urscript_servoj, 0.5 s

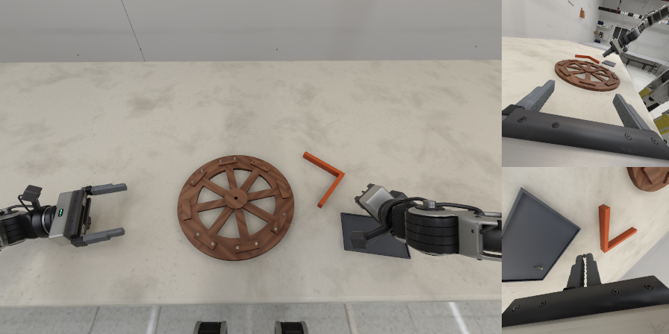R joints 56 71 -106 128 3 -57 -42, 374 -271 58, 63 -1 -78, 56 71 43, 6. L joints 14 63 -55 66 -8 76 -134, 355 308 65, 27 -96 -11, -96 -27 0, 109. Torso joints 442. Base. Head 0 53. Camera 114 0 546, 60 0 -80, 0 -100 0
servoj([0.9781, 1.2344, -1.8455, 2.2380, 0.0493, -1.0031, -0.7261]) # right
rq_move(241) # right
servoj([0.2391, 1.1018, -0.9565, 1.1503, -0.1436, 1.3236, -2.3435]) # left
rq_move(3) # left
set_torso([0.442])
set_base([0.000, 0.000, 0.0000])
set_head([0.0015, 0.9253])

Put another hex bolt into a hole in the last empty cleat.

servoj([1.0663, 0.9899, -1.6791, 2.0615, 0.5720, -0.9394, -0.4534]) # right
rq_move(255) # right
set_base([0.000, 0.000, -0.0002])
set_head([0.0001, 0.9252])
